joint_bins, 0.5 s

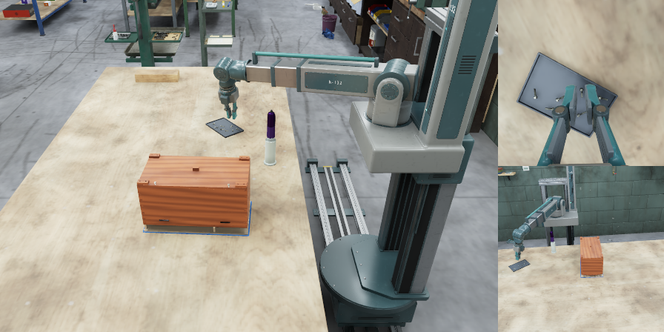R joints 24 85 83 83 -15 -85 -91, 596 -308 59, -9 -25 -97, -93 37 -1, 11. Torso joints 605. Base. Camera 527 1374 899, 0 -84 -55, -100 0 0

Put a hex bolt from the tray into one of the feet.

128 122 128 128 128 135 125 29 128 128 128 128
